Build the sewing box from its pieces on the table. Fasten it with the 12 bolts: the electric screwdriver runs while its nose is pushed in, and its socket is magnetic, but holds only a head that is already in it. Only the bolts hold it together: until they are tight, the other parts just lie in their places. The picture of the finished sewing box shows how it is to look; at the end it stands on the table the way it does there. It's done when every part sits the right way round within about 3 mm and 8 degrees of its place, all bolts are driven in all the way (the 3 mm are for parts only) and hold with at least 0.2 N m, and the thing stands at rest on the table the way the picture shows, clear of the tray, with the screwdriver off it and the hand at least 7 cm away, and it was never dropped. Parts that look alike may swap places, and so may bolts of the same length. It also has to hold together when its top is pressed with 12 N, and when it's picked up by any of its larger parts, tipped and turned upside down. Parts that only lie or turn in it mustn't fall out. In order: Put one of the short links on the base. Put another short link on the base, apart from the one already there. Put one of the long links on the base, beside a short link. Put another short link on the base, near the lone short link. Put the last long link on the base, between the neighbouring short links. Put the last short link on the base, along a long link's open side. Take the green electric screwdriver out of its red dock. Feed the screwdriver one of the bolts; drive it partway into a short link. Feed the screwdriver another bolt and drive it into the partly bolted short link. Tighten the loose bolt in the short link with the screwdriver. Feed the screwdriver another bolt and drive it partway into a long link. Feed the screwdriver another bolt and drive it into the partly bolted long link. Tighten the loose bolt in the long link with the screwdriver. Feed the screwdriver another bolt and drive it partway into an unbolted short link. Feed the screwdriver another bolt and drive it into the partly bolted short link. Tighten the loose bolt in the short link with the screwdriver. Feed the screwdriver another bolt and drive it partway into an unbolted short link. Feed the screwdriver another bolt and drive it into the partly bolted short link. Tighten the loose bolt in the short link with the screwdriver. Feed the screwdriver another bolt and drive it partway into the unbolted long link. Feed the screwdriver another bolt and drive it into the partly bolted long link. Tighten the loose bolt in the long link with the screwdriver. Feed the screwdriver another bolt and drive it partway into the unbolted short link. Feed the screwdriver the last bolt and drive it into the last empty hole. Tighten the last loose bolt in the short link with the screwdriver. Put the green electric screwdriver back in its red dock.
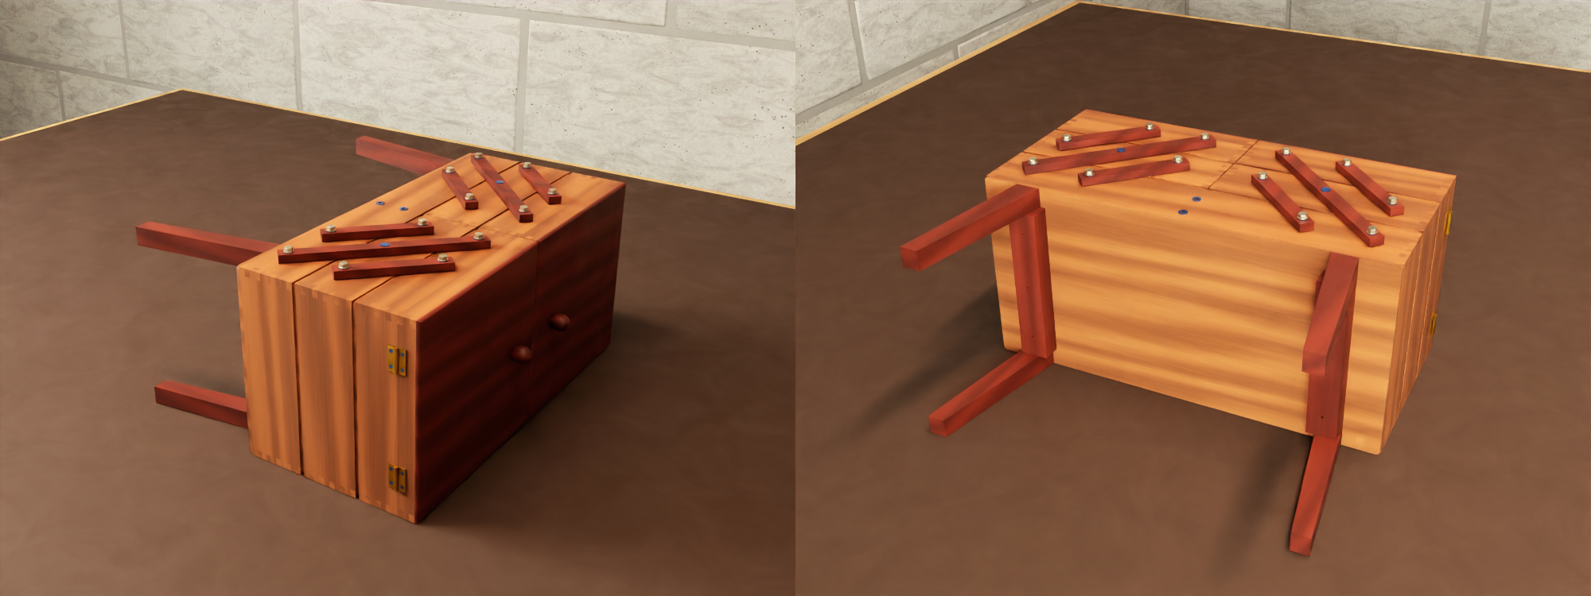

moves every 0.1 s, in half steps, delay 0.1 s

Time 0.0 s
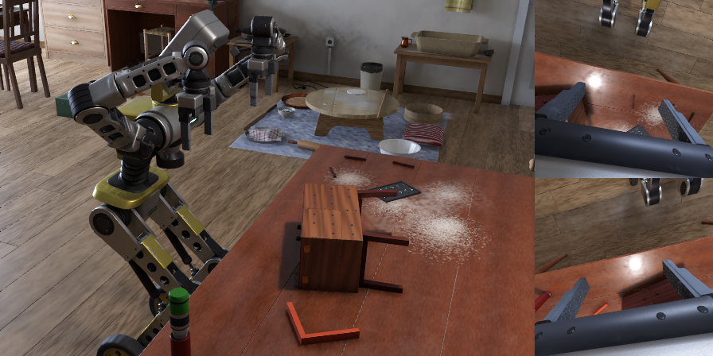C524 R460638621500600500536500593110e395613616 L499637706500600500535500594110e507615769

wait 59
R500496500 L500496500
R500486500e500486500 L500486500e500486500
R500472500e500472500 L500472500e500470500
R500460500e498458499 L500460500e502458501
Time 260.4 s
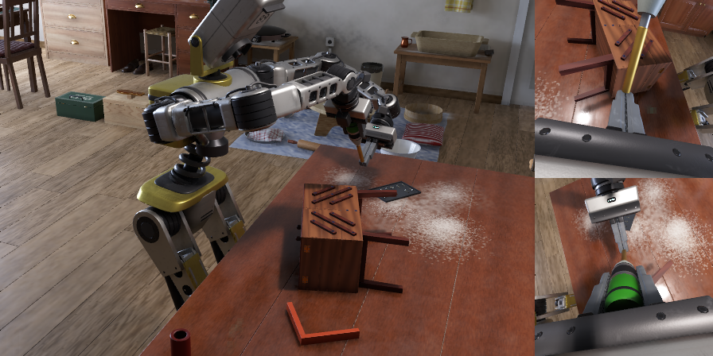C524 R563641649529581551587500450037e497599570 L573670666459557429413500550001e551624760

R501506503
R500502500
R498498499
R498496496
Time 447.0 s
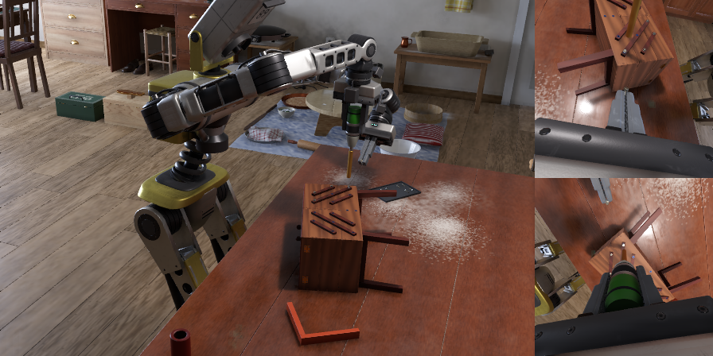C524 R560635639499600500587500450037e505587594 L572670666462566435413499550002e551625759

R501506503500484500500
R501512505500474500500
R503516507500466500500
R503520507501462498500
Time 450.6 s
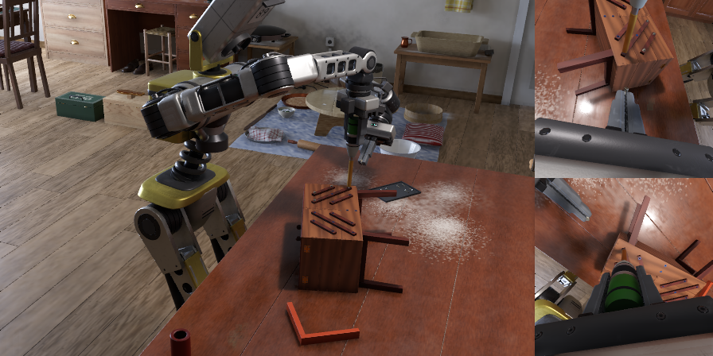C524 R561644641499600500559500419037e506588595 L572670666462566435413499550002e551625759

hold
R500510500
hold
hold
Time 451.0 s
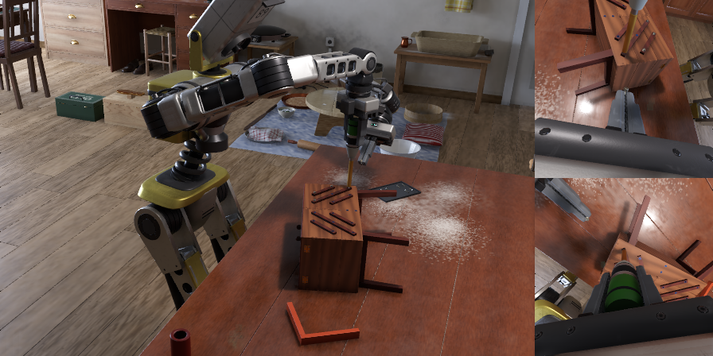C524 R561644641500600500559500419037e506588595 L572670666462566435413499550002e551625759

hold
R501510498
hold
R500510500
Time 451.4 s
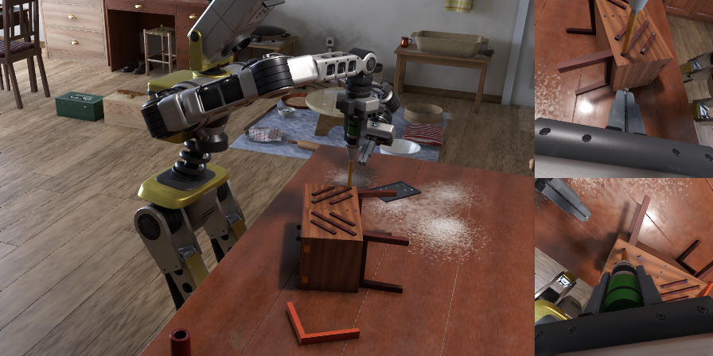C524 R561644641499600500559500419037e506589595 L572670666462566435413499550002e551625759

hold
hold
R502510501
R502512501
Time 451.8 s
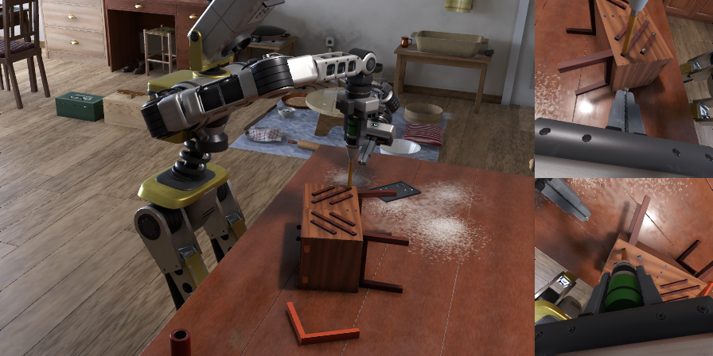C524 R561644641500600500559500419037e506589595 L572670666462566435413499550002e551625759

hold
R500510500
hold
R500510500
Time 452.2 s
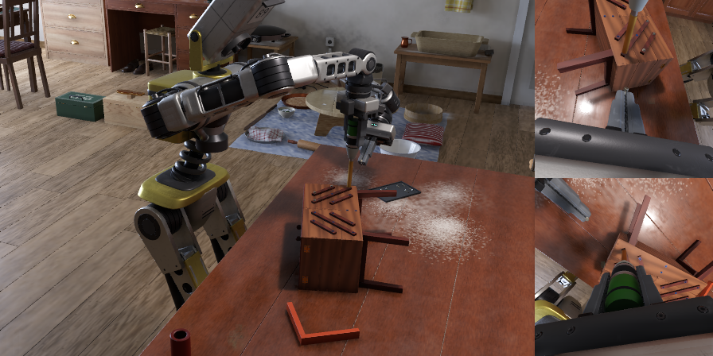C524 R561645641500600500559500419037e506589595 L572670666462566435413499550002e551625759

hold
hold
R500510500
hold
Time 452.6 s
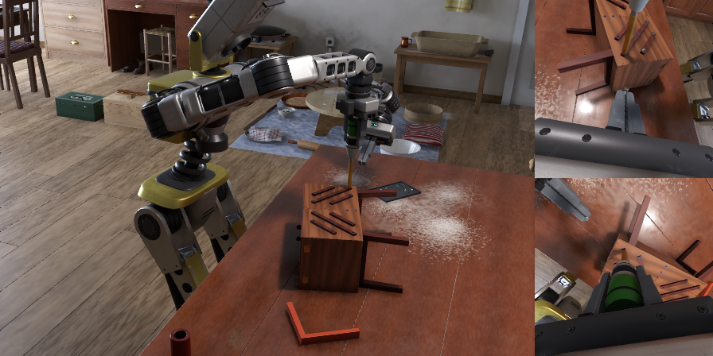C524 R561645641500600500559500419037e506589595 L572670666462566435413499550002e551625759

hold
hold
hold
hold
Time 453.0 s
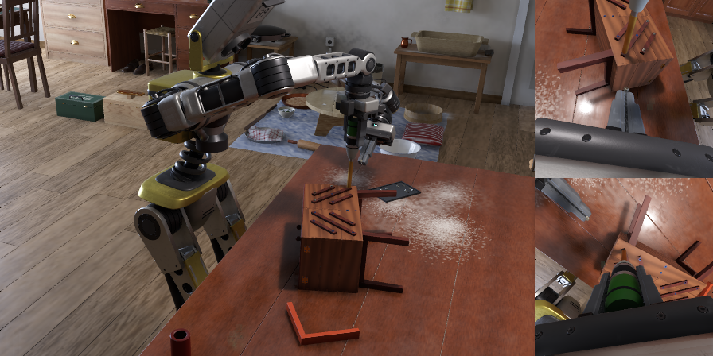C524 R561645641500600500559500419037e506589595 L572670666462566435413499550002e551625759

hold
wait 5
R502506501
R502498501
R502498501500494500500
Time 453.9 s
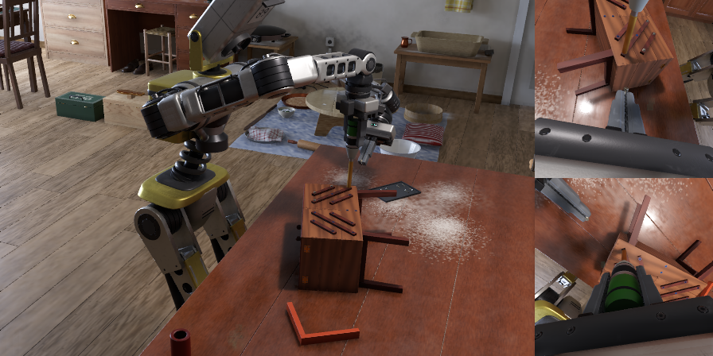C524 R561644641499600500559500419037e506588595 L572670666462566435413499550002e551625759

R500500500500488500500
R500492500500490500500
R499484497
R499480497
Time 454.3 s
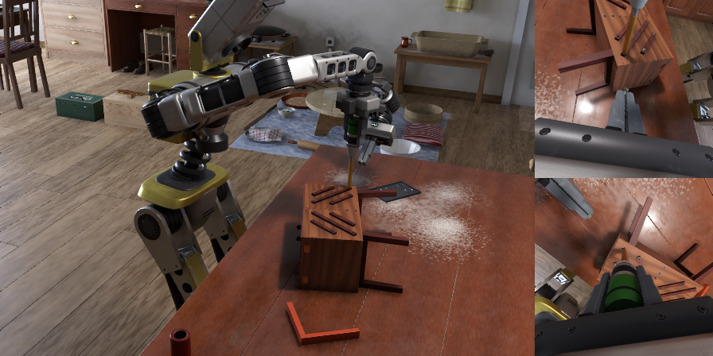C524 R562643641499600500563500423037e506588595 L573670666462566435413499550002e551625759

hold
hold
hold
hold
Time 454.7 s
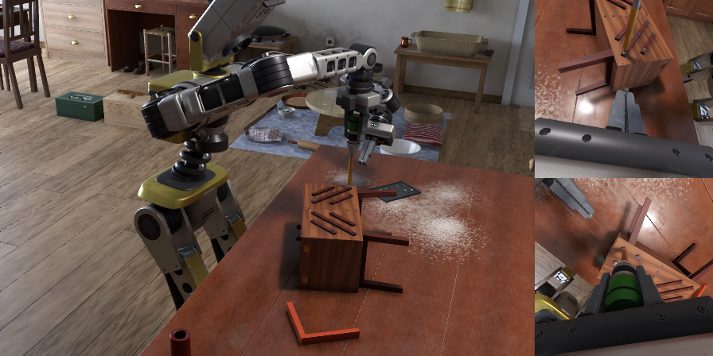C524 R561641641499600500563500423037e506588595 L572670666462566435413499550002e551625759

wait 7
R499494502
R501486503501500498500
R501476503505498496500
R498470503509494493500
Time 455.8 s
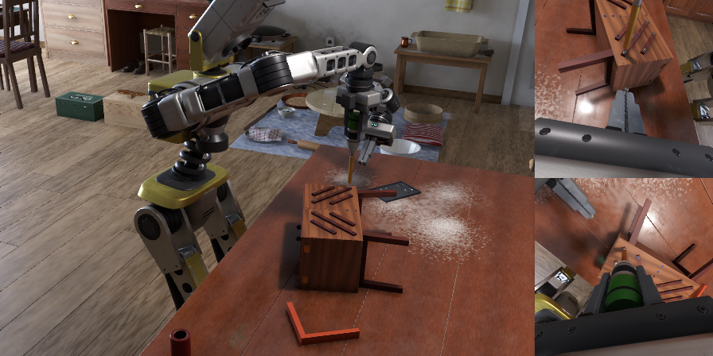C524 R562639641501600501564500423037e505587595 L572670666462566435413499550002e551625759

R495474504514488488500e479484469
R492480505520486482500
R492484505523484481500
R494488506524482479500
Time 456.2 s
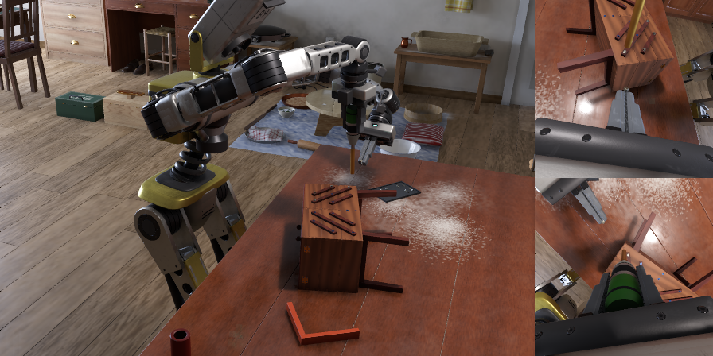C524 R560635642511598515571502430037e500585585 L572670666462566435413499550002e551625759

R494492506524482479500
R495492504524484479500
R498496503524484479500
R500496504524482479500
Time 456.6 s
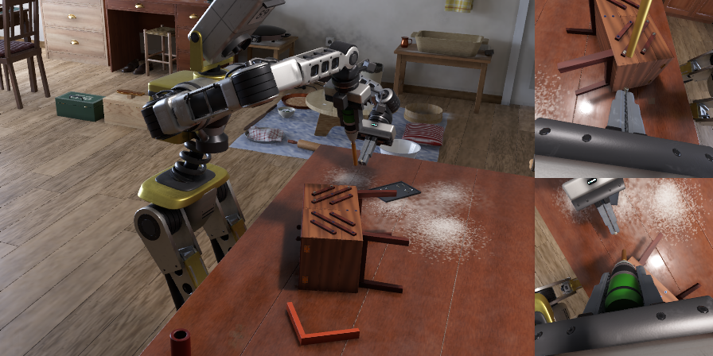C524 R560634643523591534580502440037e496589573 L572670666462566435413499550002e551625759

R501502505522484483500
R502506508521486484500
R506510510513490489500
R506512510506496494500
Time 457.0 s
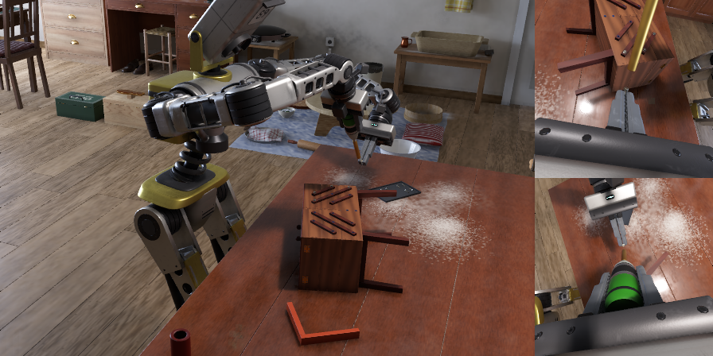C524 R560635645529582549586500449037e494597566 L572670666462566435413499550002e551625759

R506510510
R503510507
R501504503
hold
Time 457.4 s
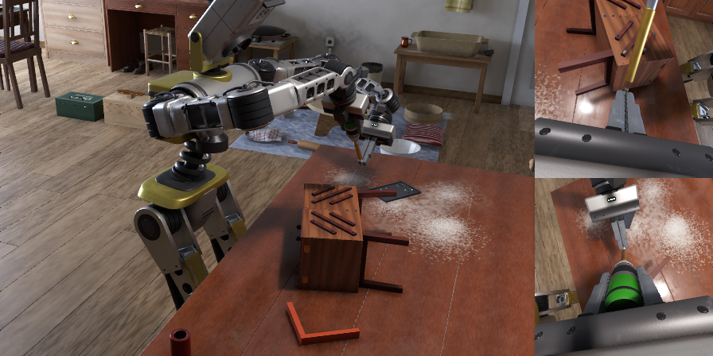C524 R561637646529582550586500449037e495598567 L572670666462566435413499550002e551625759

L500498500
R500498500
hold
L500502500
hold
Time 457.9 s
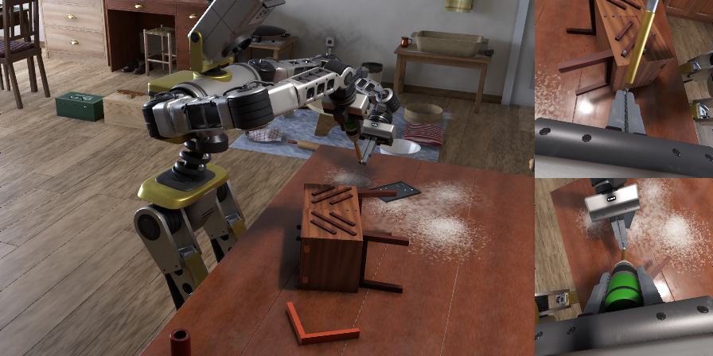C524 R561637646529582550586500449037e495598567 L573669666462566435413499550002e551625759

L500500500
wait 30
R502500501
R504502505
R505506508
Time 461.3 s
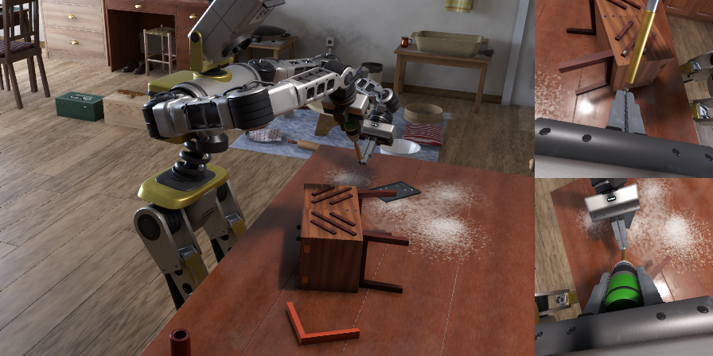C524 R561637647529582550586500449037e495598567 L573670666462566435413499550002e551625759

R505508508
R503508507
R502508508
R502510508503498499500 L498498499
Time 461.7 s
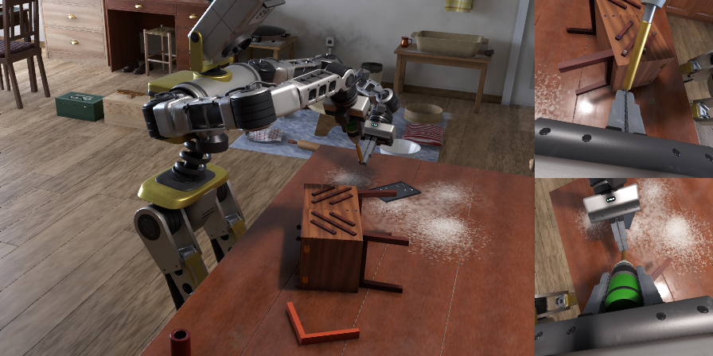C524 R562639648529582550586500449037e497599568 L573670666462566435413499550002e551625759

R504512509
R504512509
R503512511500500500500
hold
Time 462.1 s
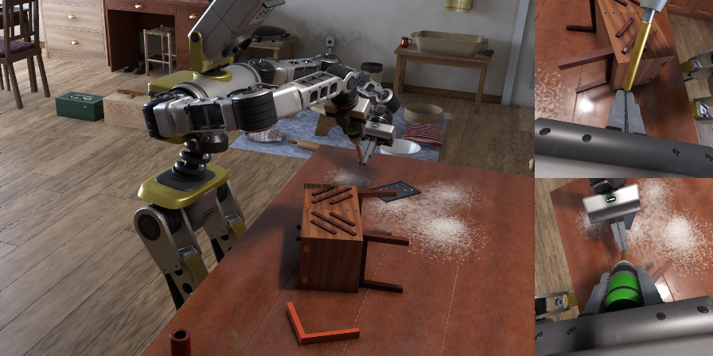C524 R563641649529581550587500450037e497599569 L573670666462567436413499550001e551625760

hold
R501504503
R499500502
R498498499
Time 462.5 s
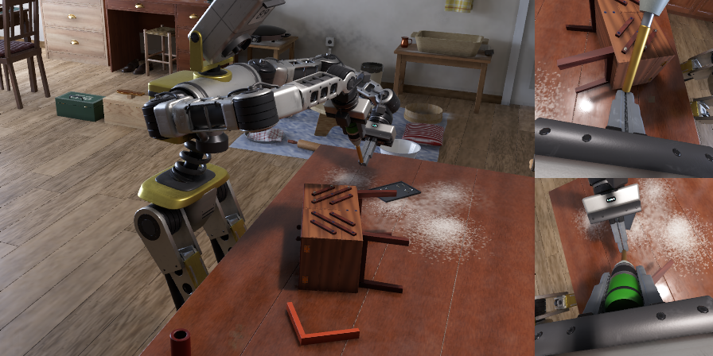C524 R563641649529582550587500450037e497599569 L573671666462567436413499550001e551625759

R498496496
R498498496
R498500499
hold
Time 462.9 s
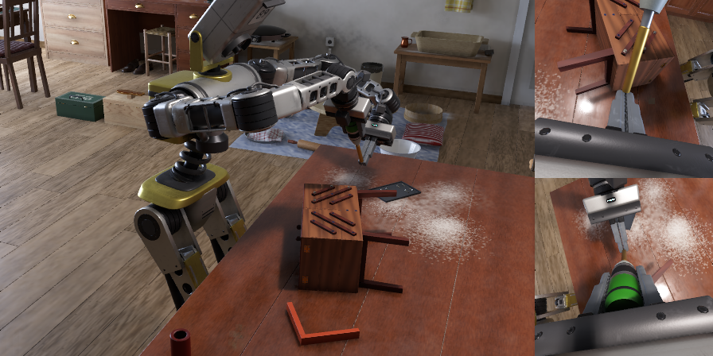C524 R563640649529581551587500450037e497599568 L573670666462566435413499550001e551625759

hold
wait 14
L498498499498500499514
L498498499498500499510
hold
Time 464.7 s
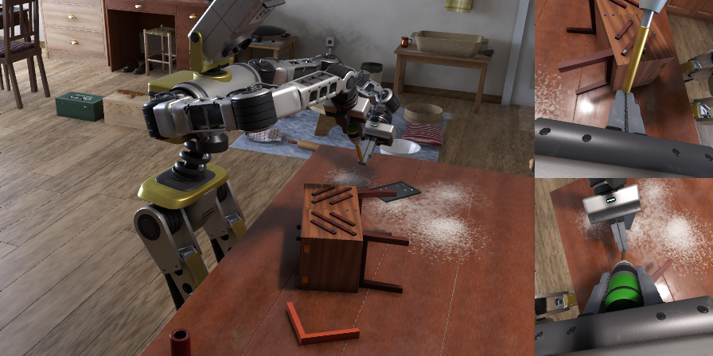C524 R562640649528581551587501450037e497600568 L572670665463566435413500550013e551625760

hold
R500496500
R499494497
R497488493 L502500504
R494482490 L504494509
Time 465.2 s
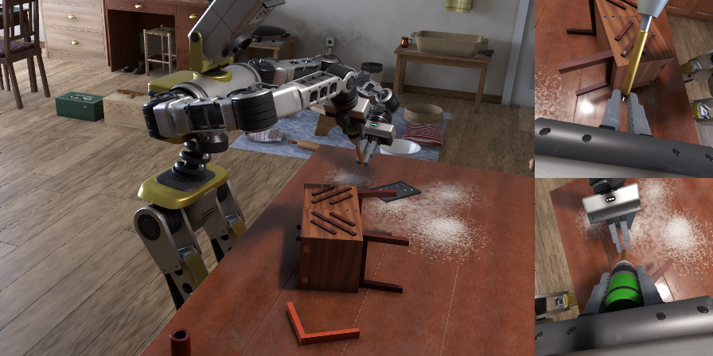C524 R563640648529581550587500450037e497599568 L572670666462566435413500550011e551625760

R491478483496500502500 L508490514503498499500
R489476475487500506500 L514490520509494496500
R491476469479500511500 L519500527520486491500
R492480467474500517500 L522516534533478484500
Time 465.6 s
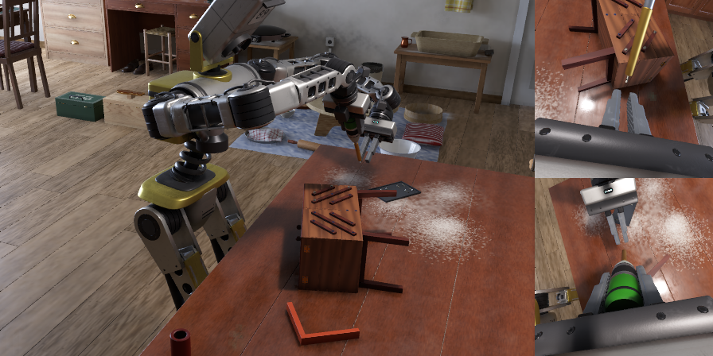C524 R561636644526585545586500450037e495595569 L575668669466570437412499547011e549624762

R492484467470500519500 L524528538544472482500
R490486466468500518500 L528536540548470482500e504486498
R490488466468500518500 L527538541551468484500
R490490466468500518500 L524536542552466487500
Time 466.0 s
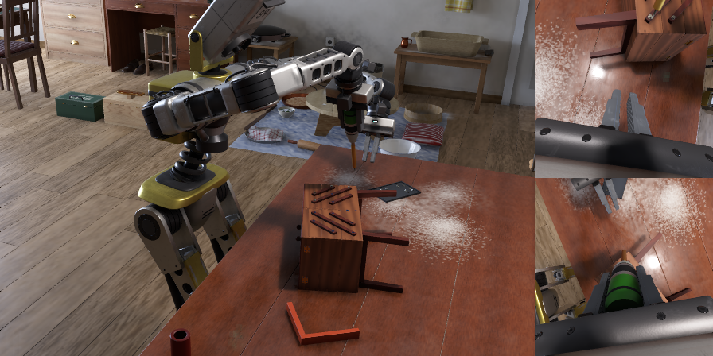C524 R559632637513596524586501450037e498587577 L580674677487590458404499528011e550621761

R493498468469500517500 L524532542553466490500
R496502472473498514500 L522530541548464494500
R500506477481500512500 L522526537539458497500
R507510484490500506500 L524520530523448500500
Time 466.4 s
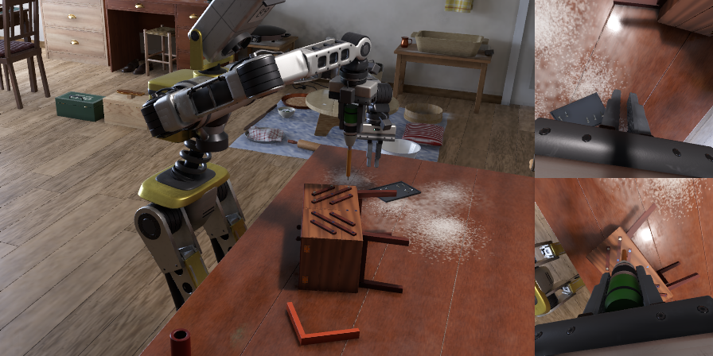C524 R558632630501600503587500450037e500585584 L585681686499600492400499501011e555622755

R510512487 L523514523512442500500
R507510492 L522512518504438500500e502496497
R505504496500500500500e501502505 L521512515502436501500
L520512517500434500500e499500502
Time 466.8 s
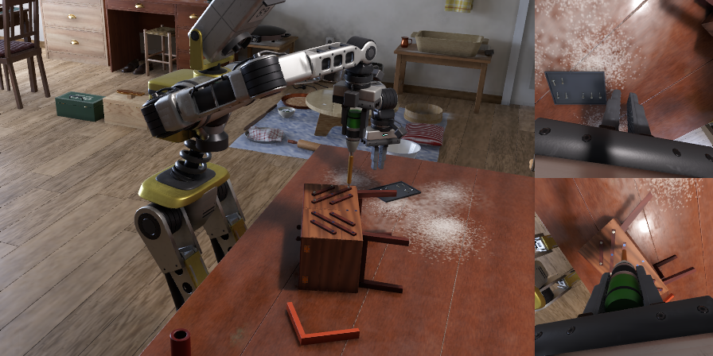C524 R559635628500600500587500450037e501585585 L590684691499600500409499458011e556622754

L520512517500434500500
L521510512498434499500
L521514512500436500500
L523512516500438500500
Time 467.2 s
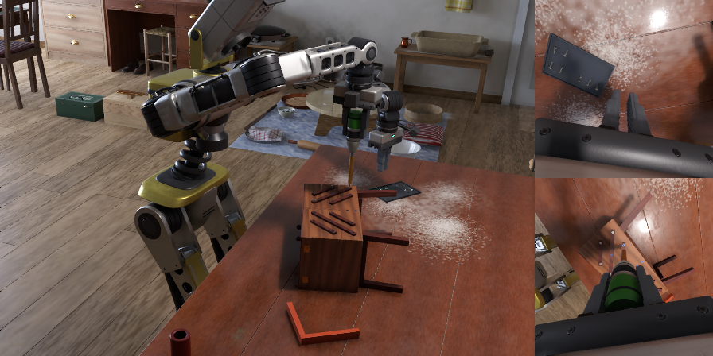C524 R559635628500600500587500450037e501585585 L594687694499600500440499420011e556623754

L523512516500438500500
L523512516501436498500
L521512515501436498500
L519512516500436500500
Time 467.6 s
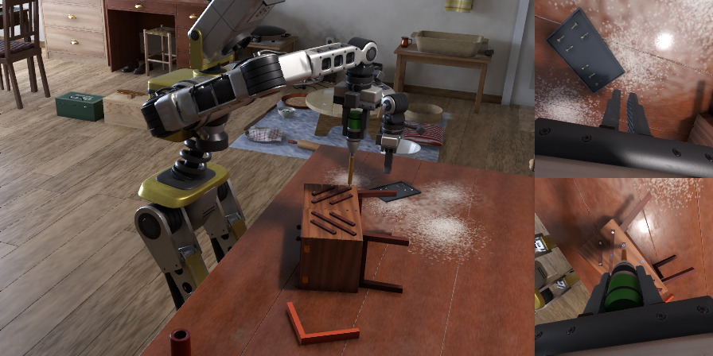C524 R559635628500600500587500450037e501585585 L599690698500600500483500401011e556624754

L518512517500436500500
L520514517500436500500e501498498
Re500506504 L521516515498434499500
R500500500 L521514515498434499500e504500498
